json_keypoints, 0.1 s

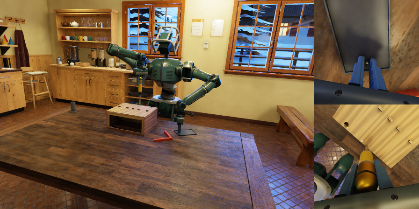R 317 -123 1092, 0 0 -100, 81 -59 1, 31. L 410 240 777, 0 0 -100, 98 22 0, 11. Base. Camera 1799 502 1369, -92 -29 -27, -32 95 5
{"right": {"points": [316.1, -122.9, 1212.4, 296.2, -108.2, 1092.2, 337.1, -138.4, 1092.5]}, "left": {"points": [409.9, 240.8, 896.9, 425.0, 243.9, 776.9, 394.6, 237.1, 777.0]}, "base": [0.0, 0.0, 0.000]}

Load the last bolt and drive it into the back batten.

{"right": {"points": [316.2, -123.2, 1211.7, 308.4, -117.3, 1091.7, 324.8, -129.3, 1091.7]}, "left": {"points": [410.5, 240.8, 896.5, 425.6, 243.9, 776.4, 395.2, 237.1, 776.5]}, "base": [-0.1, -0.1, 0.000]}
